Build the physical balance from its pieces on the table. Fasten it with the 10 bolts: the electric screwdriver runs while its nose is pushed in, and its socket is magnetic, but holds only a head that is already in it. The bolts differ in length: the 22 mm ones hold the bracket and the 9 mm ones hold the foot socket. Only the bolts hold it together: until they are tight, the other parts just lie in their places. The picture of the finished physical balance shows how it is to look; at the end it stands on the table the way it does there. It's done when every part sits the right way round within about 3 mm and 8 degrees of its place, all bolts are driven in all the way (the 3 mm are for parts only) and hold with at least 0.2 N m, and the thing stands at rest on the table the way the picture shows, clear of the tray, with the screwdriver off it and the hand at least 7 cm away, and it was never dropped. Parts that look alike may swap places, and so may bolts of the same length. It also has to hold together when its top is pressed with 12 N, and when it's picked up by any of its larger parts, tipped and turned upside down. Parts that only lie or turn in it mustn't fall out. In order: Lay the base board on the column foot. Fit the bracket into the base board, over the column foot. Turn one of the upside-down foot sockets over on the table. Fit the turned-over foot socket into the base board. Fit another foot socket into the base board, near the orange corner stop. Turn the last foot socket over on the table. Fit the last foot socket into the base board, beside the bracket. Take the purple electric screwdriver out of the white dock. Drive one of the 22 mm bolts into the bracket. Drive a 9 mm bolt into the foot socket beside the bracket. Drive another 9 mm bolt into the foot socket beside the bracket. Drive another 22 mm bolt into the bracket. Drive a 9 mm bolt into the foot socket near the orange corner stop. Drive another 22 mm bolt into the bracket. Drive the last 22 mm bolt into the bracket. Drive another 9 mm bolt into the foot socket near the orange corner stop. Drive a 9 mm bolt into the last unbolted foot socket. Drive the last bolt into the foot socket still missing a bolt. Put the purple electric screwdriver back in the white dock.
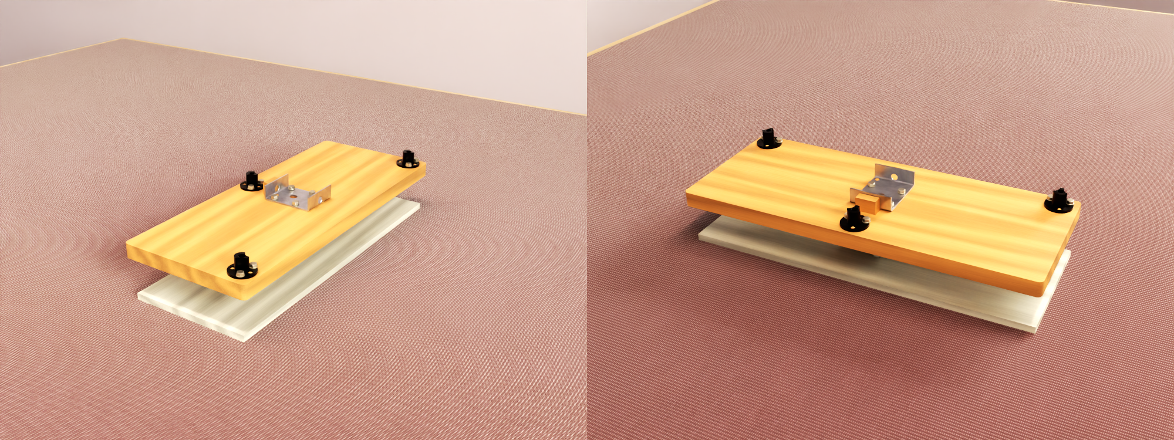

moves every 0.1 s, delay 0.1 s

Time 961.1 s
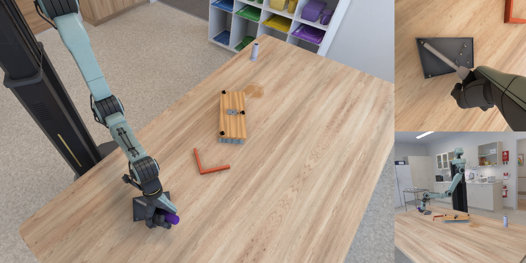C551 R462726317478560423561570537000t544576623i527549577m507548577r487545571e413676418

Rr500502497
hold
hold
hold
Rr499502498
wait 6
Rr500501497
hold
hold
hold
Rr501502497
hold
Rm500508496
hold
hold
hold
Rr499501497
hold
hold
hold
hold
R500499501501499499500
R503500505501496499500
R505501508500493499500
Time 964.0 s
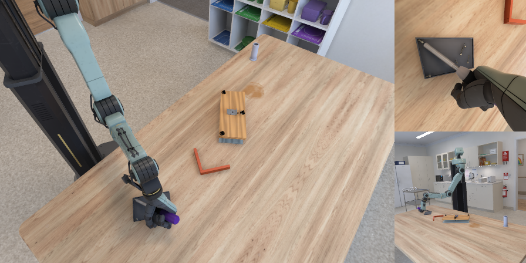C551 R462726318480561423560570539000t544576623i527549577m507548577r486545571e412676419

R507502509500491500500m499508495
R506502509501492500500
R502502506500495500500
R498501503
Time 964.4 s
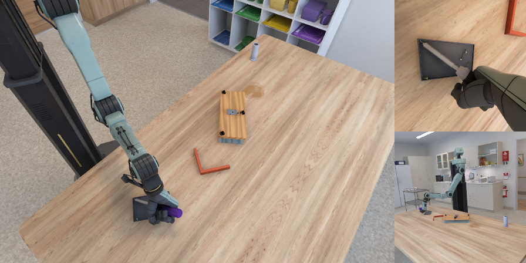C551 R465727321489560421555570545000t544576623i527549577m506548577r486545571e411678421

R497500501500500499500
R495501501499501499500
R494499501495503502500m500508496
R494496501489506505500r501502497
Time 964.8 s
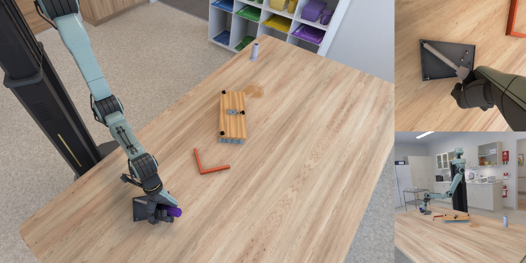C551 R464726321486558420555572542000t544576623i527549577m506548577r486545571e411679423

R494494501486507506500
R494493501486507506500
R494494502486508507500
R494495502485508507500m501508495
